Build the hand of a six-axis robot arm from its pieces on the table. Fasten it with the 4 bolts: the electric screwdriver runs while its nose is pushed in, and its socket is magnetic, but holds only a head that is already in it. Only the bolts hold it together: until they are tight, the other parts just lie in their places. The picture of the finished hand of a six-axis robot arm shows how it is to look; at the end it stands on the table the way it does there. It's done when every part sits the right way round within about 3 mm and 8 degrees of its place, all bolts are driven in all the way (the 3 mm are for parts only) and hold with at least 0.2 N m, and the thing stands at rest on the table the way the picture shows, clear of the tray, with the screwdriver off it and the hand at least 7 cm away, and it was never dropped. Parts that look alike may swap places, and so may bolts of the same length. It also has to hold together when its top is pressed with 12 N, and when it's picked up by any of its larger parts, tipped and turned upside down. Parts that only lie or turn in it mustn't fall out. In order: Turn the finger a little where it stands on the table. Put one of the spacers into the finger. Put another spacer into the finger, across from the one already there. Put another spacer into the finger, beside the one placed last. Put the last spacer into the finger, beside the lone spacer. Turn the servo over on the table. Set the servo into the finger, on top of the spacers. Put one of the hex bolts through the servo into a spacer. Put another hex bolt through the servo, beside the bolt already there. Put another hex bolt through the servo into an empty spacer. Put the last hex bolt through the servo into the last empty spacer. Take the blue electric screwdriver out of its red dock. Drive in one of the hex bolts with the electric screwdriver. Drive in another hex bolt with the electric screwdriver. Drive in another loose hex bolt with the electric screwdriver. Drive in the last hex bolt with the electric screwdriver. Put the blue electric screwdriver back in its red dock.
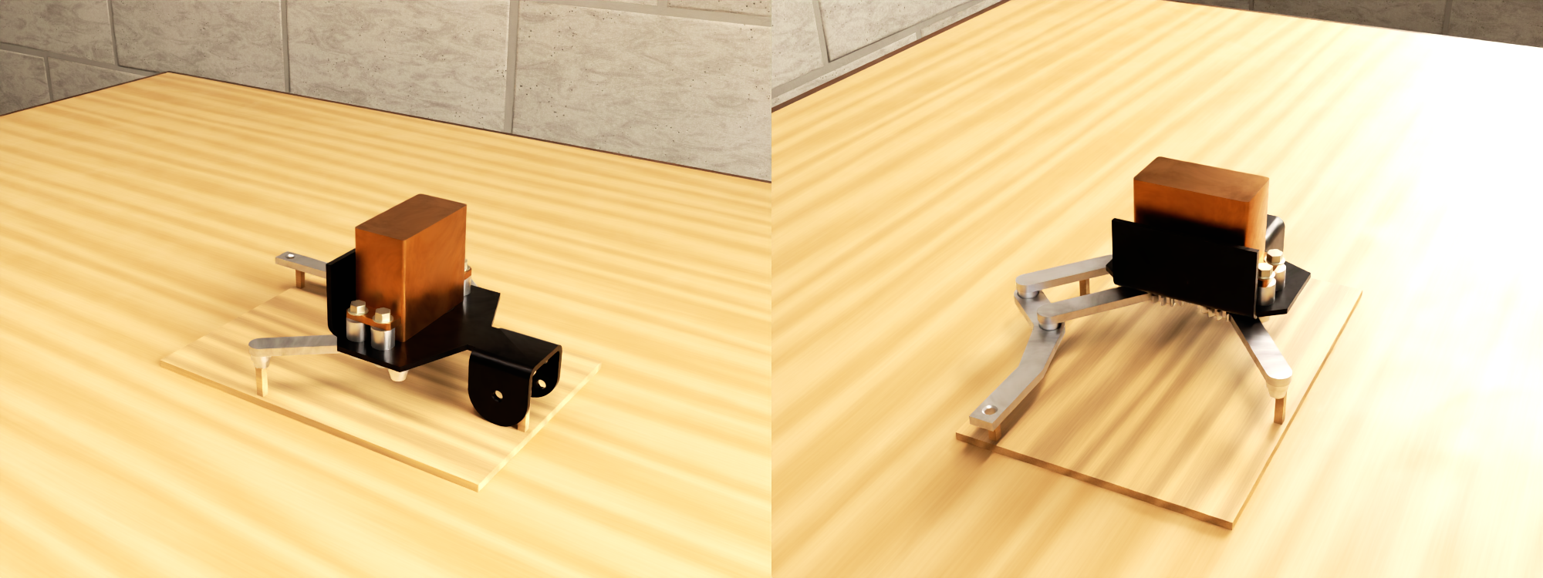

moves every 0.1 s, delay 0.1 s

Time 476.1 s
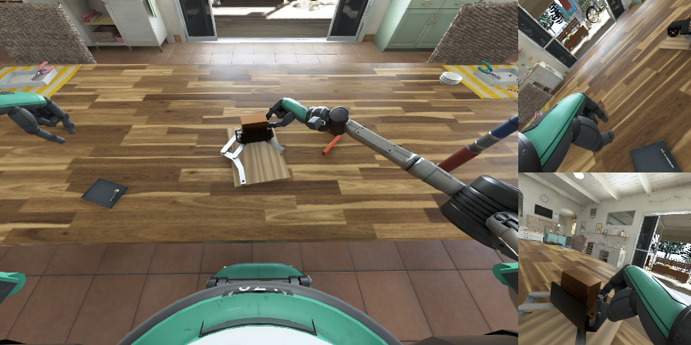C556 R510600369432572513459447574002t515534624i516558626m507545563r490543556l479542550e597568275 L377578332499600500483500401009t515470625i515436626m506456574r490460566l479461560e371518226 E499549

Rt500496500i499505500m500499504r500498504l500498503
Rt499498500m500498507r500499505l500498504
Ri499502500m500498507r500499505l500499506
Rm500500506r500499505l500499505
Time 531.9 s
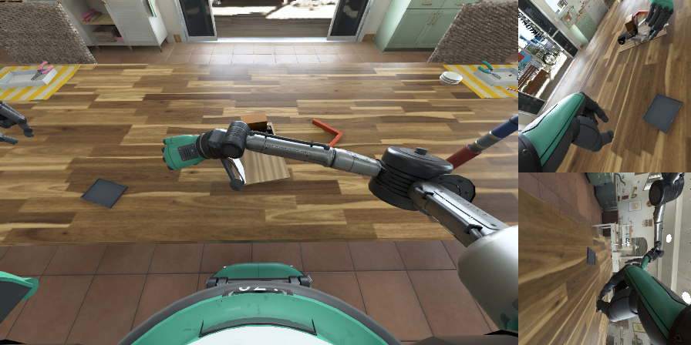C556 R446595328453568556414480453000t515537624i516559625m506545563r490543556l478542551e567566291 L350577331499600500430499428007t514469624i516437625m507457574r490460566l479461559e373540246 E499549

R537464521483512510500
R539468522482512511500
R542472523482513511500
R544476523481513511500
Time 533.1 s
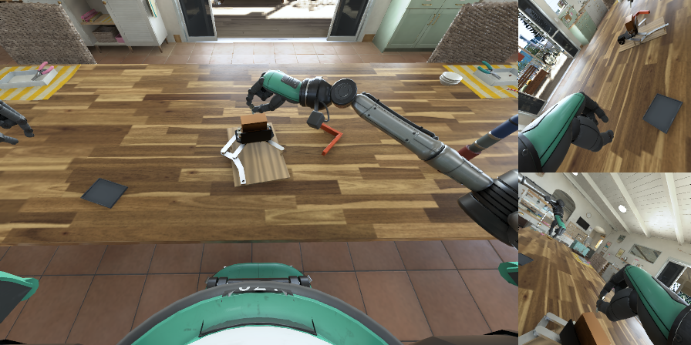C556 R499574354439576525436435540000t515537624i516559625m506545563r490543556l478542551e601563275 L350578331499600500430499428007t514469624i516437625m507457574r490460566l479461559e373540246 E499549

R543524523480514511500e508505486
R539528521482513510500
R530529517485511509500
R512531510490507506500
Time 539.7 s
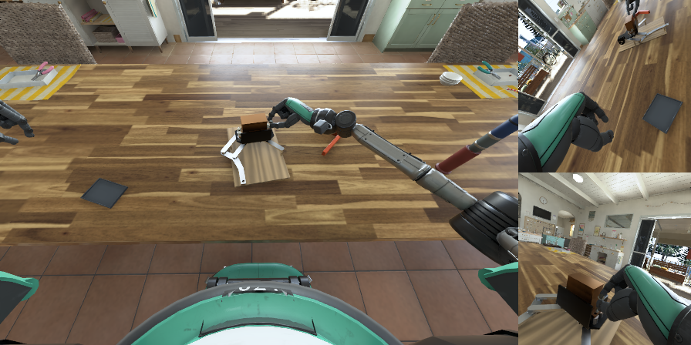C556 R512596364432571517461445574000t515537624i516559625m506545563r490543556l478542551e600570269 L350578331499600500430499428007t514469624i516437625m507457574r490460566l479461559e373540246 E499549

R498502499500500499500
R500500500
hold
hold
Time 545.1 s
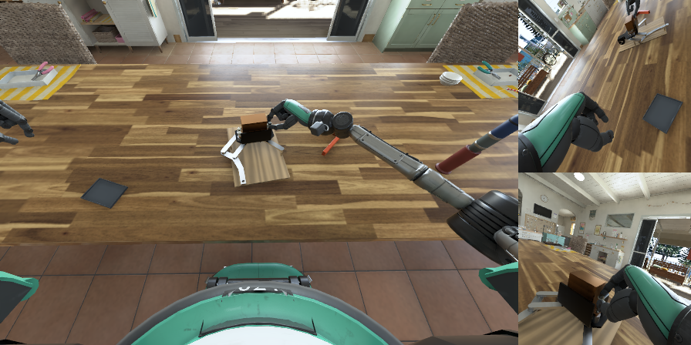C556 R511598364433572517460445573000t515537623i516559625m506545563r490543556l478542551e600571269 L350578331499600500430499428007t514469624i516437625m507457574r490460566l479461559e373540246 E499549

R500501500
R500501500
R500502499
R500503499
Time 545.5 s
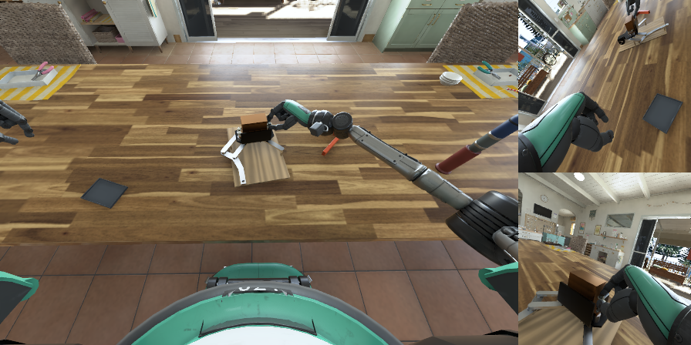C556 R511598364433572517460445573000t515537623i516559625m506545563r490543556l478542551e599571269 L350578331499600500430499428007t514469624i516437625m507457574r490460566l479461559e373540246 E499549

R501504500
R500504500
R500504500
R500503500
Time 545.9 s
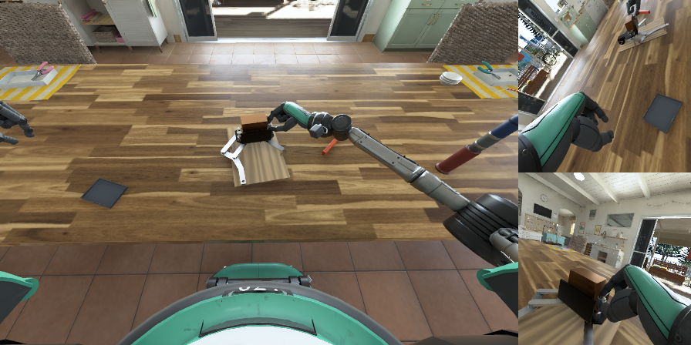C556 R511600364433572517460445573000t515537623i516559625m506545563r490543556l478542551e599572269 L350578331499600500430499428007t514469624i516437625m507457574r490460566l479461559e373540246 E499549

R500503500
hold
R500499499
hold
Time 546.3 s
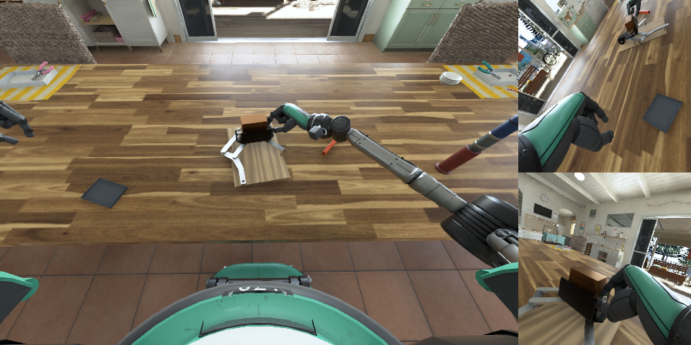C556 R511601364433572517460445573000t515537623i516559625m506545563r490543556l478542551e598573269 L350578331499600500430499428007t514469624i516437625m507457574r490460566l479461559e373540246 E499549

hold
hold
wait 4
R500500499t501506499i501493498
R501500498t500502499i500497499
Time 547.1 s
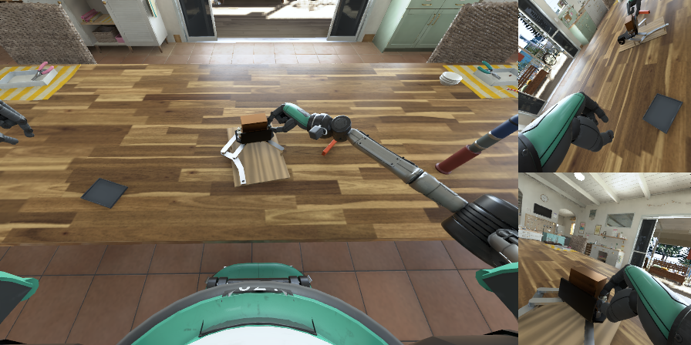C556 R511601364433572517460445573000t515537623i516559625m506545563r490543556l478542551e598572268 L350578331499600500430499428007t514469624i516437625m507457574r490460566l479461559e373540246 E499549

R501501498t500500499i500501500
Rt500499500
Rt500498500i500502500
Rt500498500i500502500
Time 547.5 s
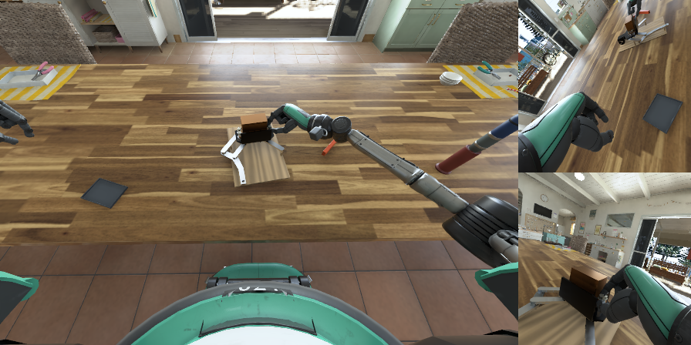C556 R511601363433572517460445573001t515536623i516560625m506545563r490543556l478542551e599573268 L350578331499600500430499428007t514469624i515437625m507456574r490460566l479461559e373540246 E499549

hold
hold
hold
Rt500498500m500499503r500499503l500499502
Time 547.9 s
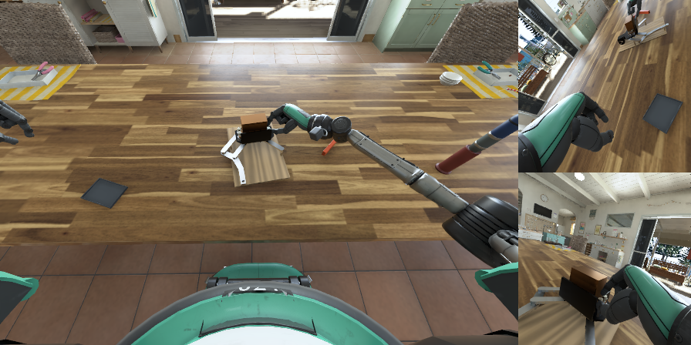C556 R511601363433572517460445573004t515534623i516561625m506545563r490543556l478542551e599573268 L350578331499600500430499428007t514469624i515437625m507456574r490460566l479461559e373540246 E499549

Rt500498501i499501500m500499505r500498504l500498504
hold
Ri500501500m500500504r500499503l500499503
Rt500499500m500500505r500499504l500499503
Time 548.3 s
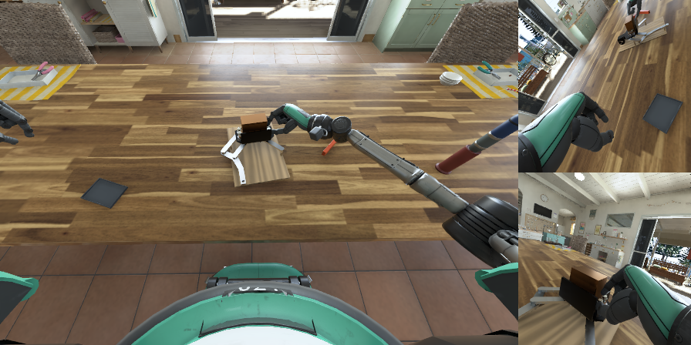C556 R511601363433572517460445573006t515532624i515562625m506544567r490541560l478540555e599573268 L350578331499600500430499428007t514469624i515437625m507456574r490460566l479461559e373540246 E499549

Rm500500505r500499504l500499503
Rt500499500
Rm500500501
hold
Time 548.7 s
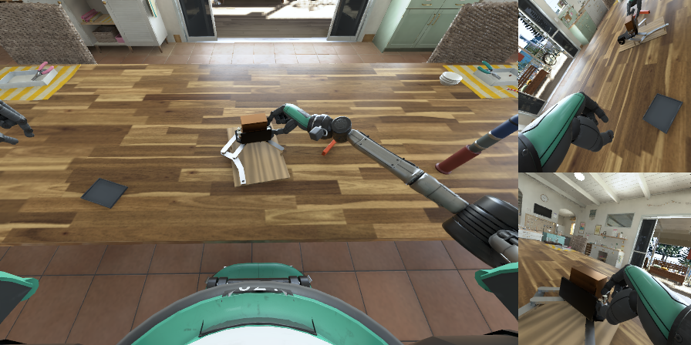C556 R511601363433572517460445573007t515531624i515563625m506544573r490540565l478539558e599573268 L350578331499600500430499428007t514469624i515437625m507456574r490460566l479461559e373540246 E499549

hold
hold
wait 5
Ri499501501
hold
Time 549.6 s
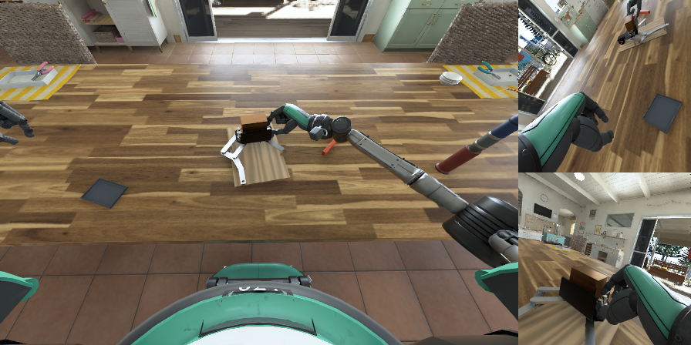C556 R511601363433572517460445573007t515531624i515563626m506544573r490540565l478539558e599573268 L350578331499600500430499428007t514469624i515437625m507456574r490460566l479461559e373540246 E499549

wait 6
Ri500501499
hold
hold
Ri500500501
hold
hold
hold
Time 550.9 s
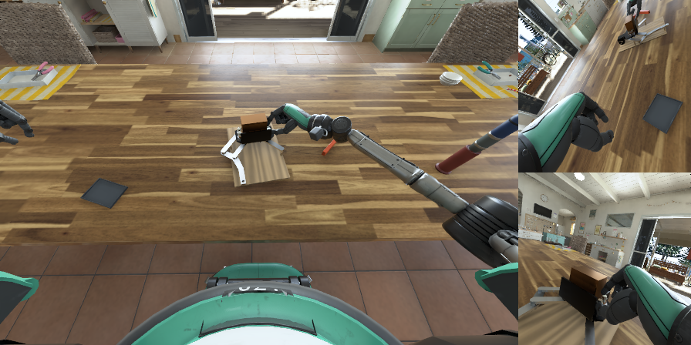C556 R511601363433572517460445573007t515531624i515563626m506544573r490540565l478539558e599573268 L350578331499600500430499428007t514469624i515437625m507456574r490460566l479461559e373540246 E499549

Ri500500499
hold
hold
hold
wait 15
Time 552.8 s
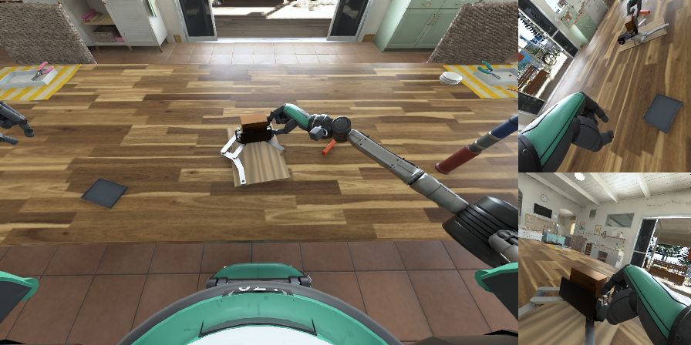C556 R511601363433572517460445573007t515531624i515563625m506544573r490540565l478539558e599573268 L350578331499600500430499428007t514469624i515437625m507456574r490460566l479461559e373540246 E499549

hold
hold
hold
hold
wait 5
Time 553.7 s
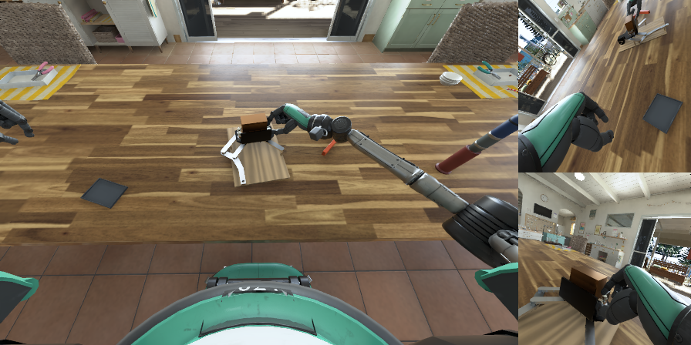C556 R511601363433572517460445573007t515531624i515563625m506544573r490540565l478539558e599573268 L350578331499600500430499428007t514469624i515437625m507456574r490460566l479461559e373540246 E499549

hold
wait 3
R505497500
R512494502
R519485503r500500501
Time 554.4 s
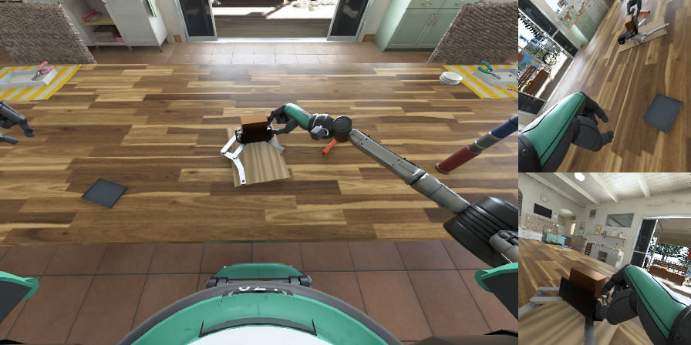C556 R512601363433572517460445573007t515531624i515563625m506544573r490540565l478539558e599573268 L350578331499600500430499428007t514469624i515437625m507456574r490460566l479461559e373540246 E499549

R523476504t500499500m500500501l501500501
R521471504e515483500
R516475503
R509484502
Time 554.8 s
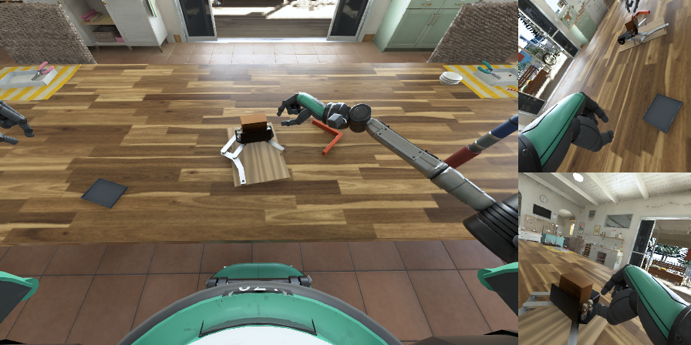C556 R521591365433572517460445573008t515530624i515563625m506544574r490540566l479539559e603568267 L350577331499600500430499428007t514469624i515437625m507456574r490460566l479461559e373540246 E499549

R504493501
hold
hold
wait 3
Rt512505500i501503499m500500503r500500501
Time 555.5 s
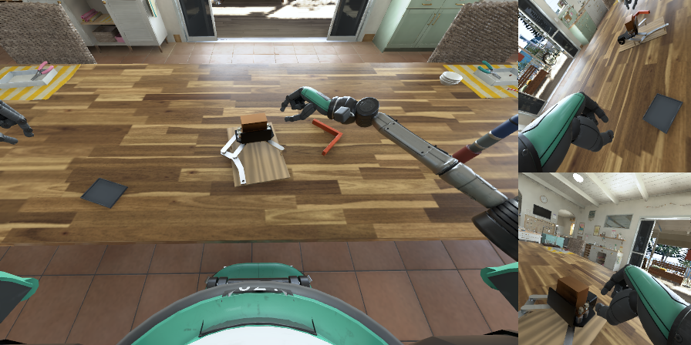C556 R522589365433572517460445573008t515530624i515563625m506544574r490540566l479539559e605566267 L350577331499600500430499428007t514469624i515437625m507456574r490460566l479461559e373540246 E499549

Rt537521493i501507494m499503511r499501507l499500503
Rt548538478i504513487m498520528r498508521l497504513
Rt537550463i505511484m498535531r497527534l494514523
Rt511545463i504508488m499531521r498535530l491527526
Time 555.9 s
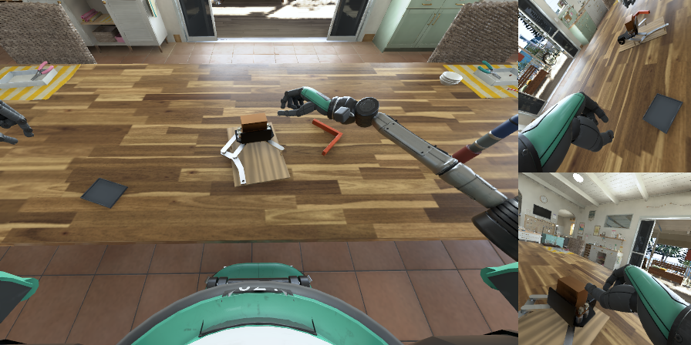C556 R522589365433572517460445573000t561558611i519572614m505555597r489544582l477541569e605566267 L350577331499600500430499428007t514469624i515437625m507456574r490460566l479461559e373540246 E499549

Rt500526477i503507494m500516508l491524517
Rt497511490i502505498m501509502l494512506
Rt498504497r500505501l497506501
Rt498503498l499503501
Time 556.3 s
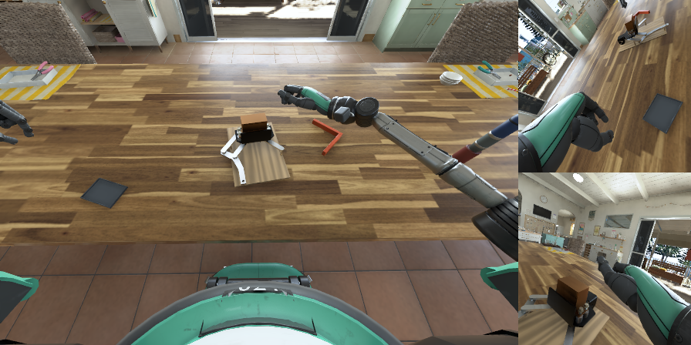C556 R522589365433572517460445573000t566594580i523580605m505582611r487576606l469566590e605566267 L350577331499600500430499428007t514469624i515437625m507456574r490460566l479461559e373540246 E499549

Rt498502500
hold
hold
hold
hold
